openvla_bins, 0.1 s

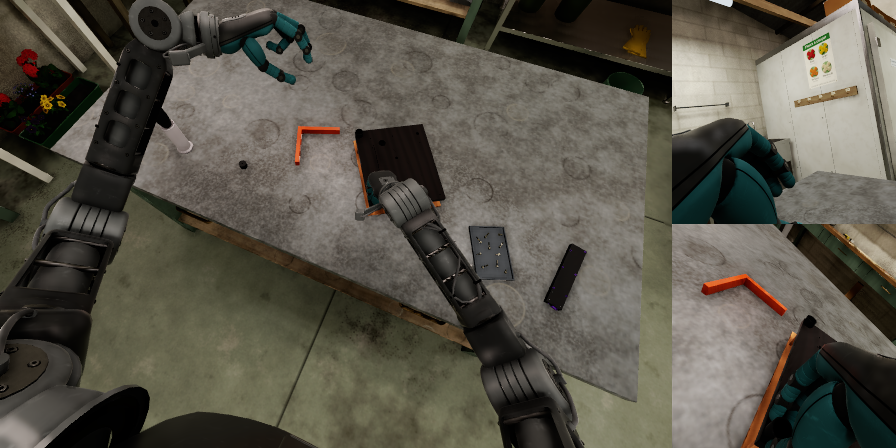R 102 -62 745, 0 37 93, -11 -92 36, 15, tips 15 29 124, 24 59 125, 6 59 125, -10 43 56. L -72 -294 525, 70 39 61, -67 66 34, 32, tips 16 -23 125, 23 -70 125, 7 -70 125, -10 -40 66. Base. Camera 737, 0 -36 -93

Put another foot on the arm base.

128 128 128 128 128 128 35 128 124 129 128 131 128 128 130 128 128 128 128 128 128 128 128 128 128 87 128 128 128 128 128 128 128 128 128 128 128 128 128 128 128
